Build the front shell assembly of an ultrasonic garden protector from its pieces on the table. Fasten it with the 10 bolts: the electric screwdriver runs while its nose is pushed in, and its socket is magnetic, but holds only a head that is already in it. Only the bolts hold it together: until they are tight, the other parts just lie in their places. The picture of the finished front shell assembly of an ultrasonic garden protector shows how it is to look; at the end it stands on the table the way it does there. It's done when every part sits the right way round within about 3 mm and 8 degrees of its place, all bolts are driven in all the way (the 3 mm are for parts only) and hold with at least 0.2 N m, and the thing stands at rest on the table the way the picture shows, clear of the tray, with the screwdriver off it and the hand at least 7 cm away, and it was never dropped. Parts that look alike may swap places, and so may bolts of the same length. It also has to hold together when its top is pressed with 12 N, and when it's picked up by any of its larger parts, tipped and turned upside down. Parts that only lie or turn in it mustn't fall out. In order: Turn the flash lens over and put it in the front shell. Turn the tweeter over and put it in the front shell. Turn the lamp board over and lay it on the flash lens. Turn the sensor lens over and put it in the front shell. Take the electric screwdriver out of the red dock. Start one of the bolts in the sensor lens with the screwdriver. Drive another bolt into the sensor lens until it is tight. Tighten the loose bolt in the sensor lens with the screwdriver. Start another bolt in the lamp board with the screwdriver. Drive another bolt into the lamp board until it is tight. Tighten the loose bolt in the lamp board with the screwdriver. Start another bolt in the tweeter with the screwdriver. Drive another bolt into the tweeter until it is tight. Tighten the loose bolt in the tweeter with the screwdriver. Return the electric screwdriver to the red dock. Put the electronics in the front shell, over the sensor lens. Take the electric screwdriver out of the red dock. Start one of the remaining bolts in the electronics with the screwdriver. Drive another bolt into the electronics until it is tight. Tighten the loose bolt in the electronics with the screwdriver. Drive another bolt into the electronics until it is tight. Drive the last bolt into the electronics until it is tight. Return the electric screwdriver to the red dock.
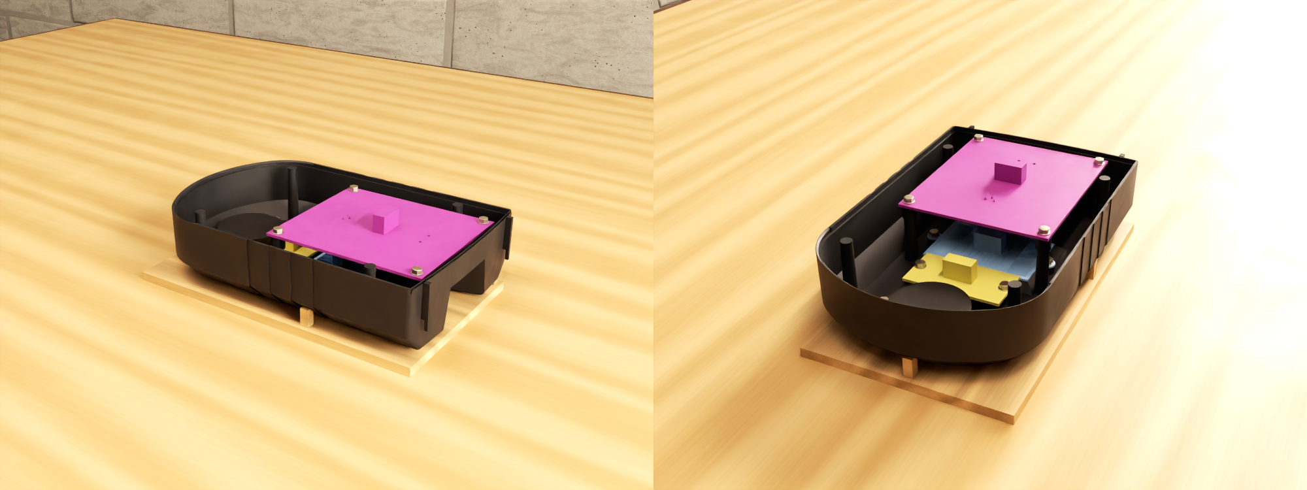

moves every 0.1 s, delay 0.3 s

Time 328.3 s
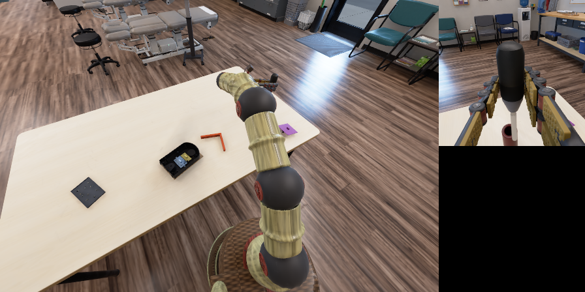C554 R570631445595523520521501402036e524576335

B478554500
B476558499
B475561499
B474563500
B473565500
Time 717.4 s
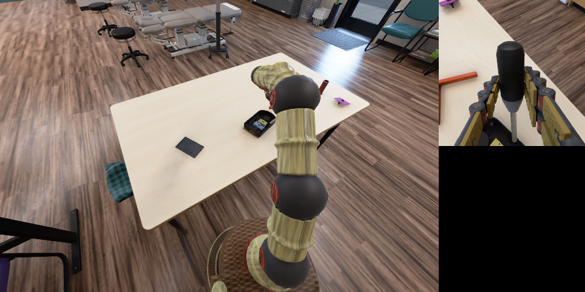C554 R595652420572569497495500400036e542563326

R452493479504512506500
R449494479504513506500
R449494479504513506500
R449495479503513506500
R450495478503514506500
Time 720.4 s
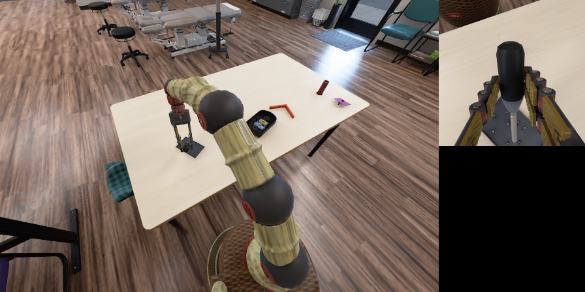C554 R454666364511585448402502481036e499567318

hold
hold
hold
hold
hold
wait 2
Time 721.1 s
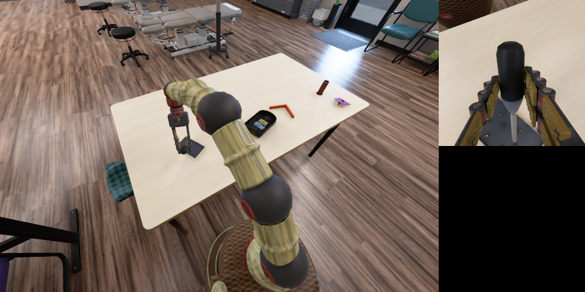C554 R452668363509585447401501484036e498568318

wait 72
R501498500
R501499500
R501501501501500500500
R501502501
R500502500
R500502500
R501503501
R501503501
R501502501
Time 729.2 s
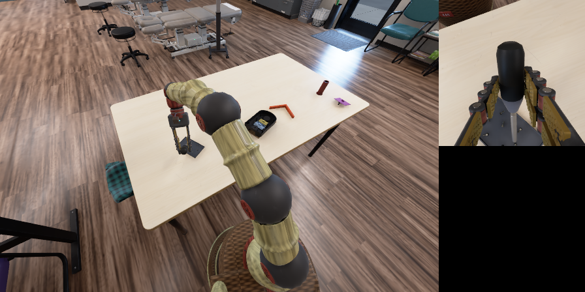C554 R452670364509585448401501484036e497569319

R501500500
R502500499
R502501499
R501497499500500500500
hold
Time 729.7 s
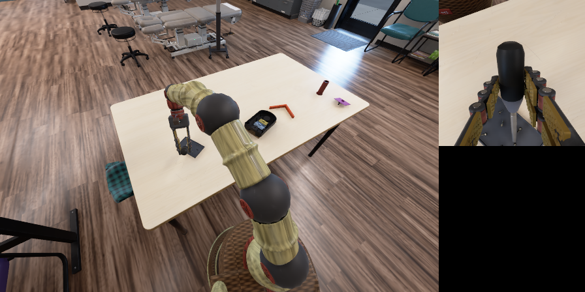C554 R451672365509585448401501484036e497571320

hold
hold
hold
hold
hold
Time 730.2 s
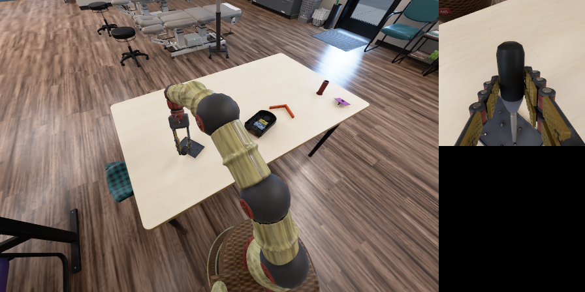C554 R451673365509585449401501484036e497570320

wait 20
R501497500
R501495501
R501494502
R501495503
R501497503
R501498504
R501499503
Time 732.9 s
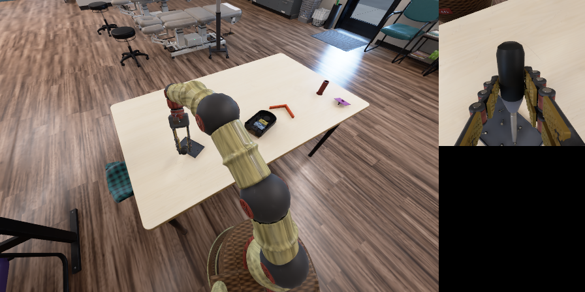C554 R451672365509585448401501484036e497570320

R500500503
R499500502
R498500503500501500500
R495499504500505500500
R491499505499508500500
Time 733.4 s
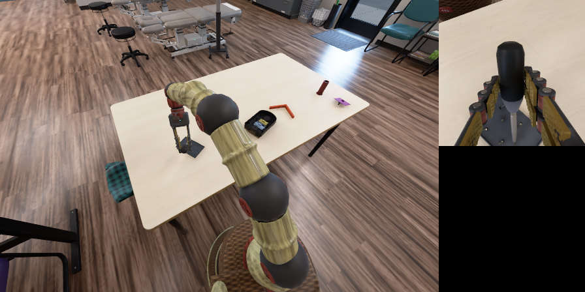C554 R451672367509585448401501484036e496572321

R488499506499510501500
R487499507499511501500
R488499507499511500500
R489499506499510500500
R489499506499510501500
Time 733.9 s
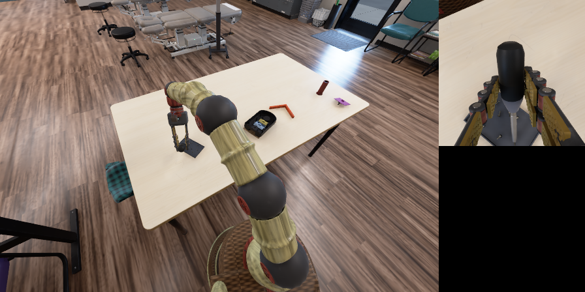C554 R447673370504585448400501493036e496574323

R490498506499510501500
R491498505499508501500
R493498504499506500500
R496498502499504500500
R499498500
